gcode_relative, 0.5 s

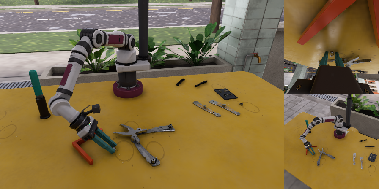R 468 -111 17, 14 66 -74, -98 21 0, 22. Camera 1041 -95 548, -87 15 -48, 17 99 0

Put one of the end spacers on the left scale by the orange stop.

G91 G1 X-1.2 Y3.6 Z1.1 A-14.8 B3.0 C0.7 S22.0
